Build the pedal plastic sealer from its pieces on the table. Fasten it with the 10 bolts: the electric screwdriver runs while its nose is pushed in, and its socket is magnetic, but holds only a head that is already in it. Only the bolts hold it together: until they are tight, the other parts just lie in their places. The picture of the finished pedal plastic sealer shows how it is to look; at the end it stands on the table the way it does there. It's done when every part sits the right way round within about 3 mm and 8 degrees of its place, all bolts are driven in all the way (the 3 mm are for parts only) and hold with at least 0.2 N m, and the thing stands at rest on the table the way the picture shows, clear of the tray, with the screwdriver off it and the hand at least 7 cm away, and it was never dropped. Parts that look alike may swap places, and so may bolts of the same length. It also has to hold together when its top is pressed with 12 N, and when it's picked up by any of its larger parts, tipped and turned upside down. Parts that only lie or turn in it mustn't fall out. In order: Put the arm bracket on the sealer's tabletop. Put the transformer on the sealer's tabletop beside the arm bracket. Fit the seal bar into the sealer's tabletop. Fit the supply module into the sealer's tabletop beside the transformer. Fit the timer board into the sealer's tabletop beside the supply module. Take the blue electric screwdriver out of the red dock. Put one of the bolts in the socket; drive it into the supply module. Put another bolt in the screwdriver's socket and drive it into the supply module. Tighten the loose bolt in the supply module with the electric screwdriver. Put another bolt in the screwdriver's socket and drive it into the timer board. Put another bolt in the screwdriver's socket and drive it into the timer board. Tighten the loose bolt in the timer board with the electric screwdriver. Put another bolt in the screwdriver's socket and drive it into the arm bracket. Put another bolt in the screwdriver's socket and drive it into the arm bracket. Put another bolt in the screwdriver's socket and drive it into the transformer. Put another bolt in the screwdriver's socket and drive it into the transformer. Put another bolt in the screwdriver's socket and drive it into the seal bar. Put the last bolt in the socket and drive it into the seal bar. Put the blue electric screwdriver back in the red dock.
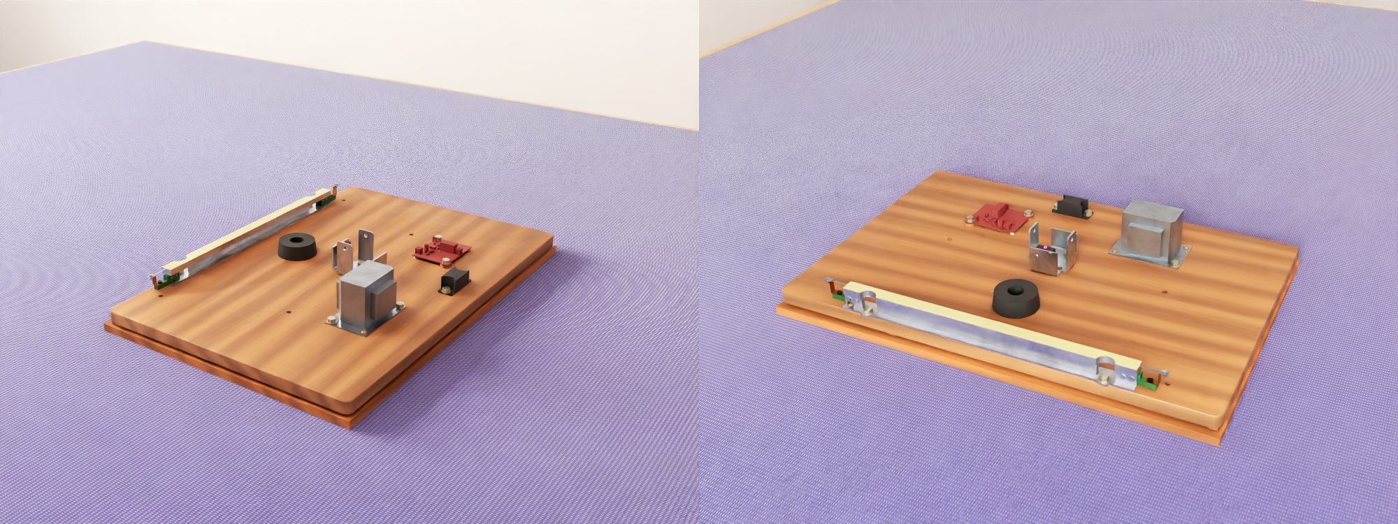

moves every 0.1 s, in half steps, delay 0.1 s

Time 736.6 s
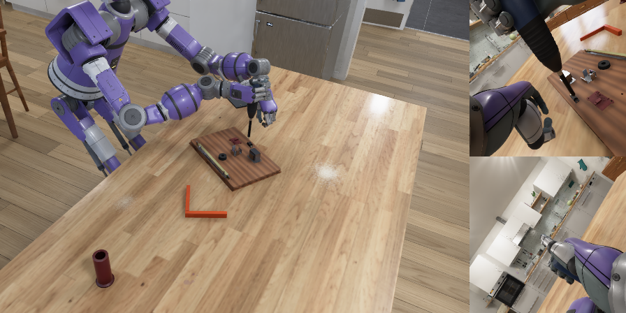C538 R542671582589492544544498410000t565595580i522545582m505542580r489539578e424695552 L543718589500600500457500590002t518465607i518441608m506457574r490460566e480687658

R499516503
R498508501
hold
hold
hold
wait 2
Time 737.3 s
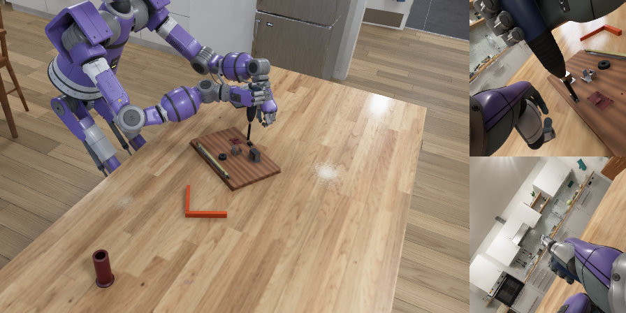C538 R542674582589492544544498410000t565595580i522545582m505542580r489539578e423696552 L543718589500600500457500590002t518465607i518441608m506457574r490460566e480687658

hold
hold
hold
hold
hold
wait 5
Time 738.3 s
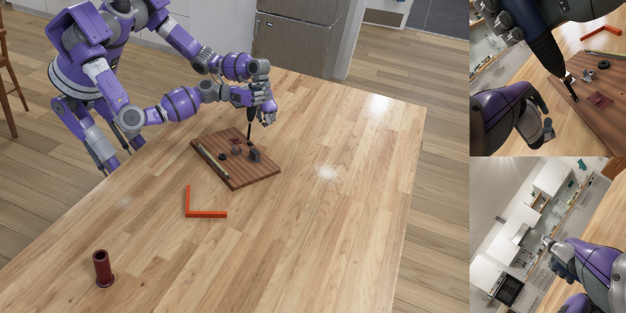C538 R542673582589492544544498410000t565595580i522545582m505542580r489539578e423696552 L543718589500600500457500590002t518465607i518441608m506457574r490460566e480687658

hold
hold
hold
hold
hold
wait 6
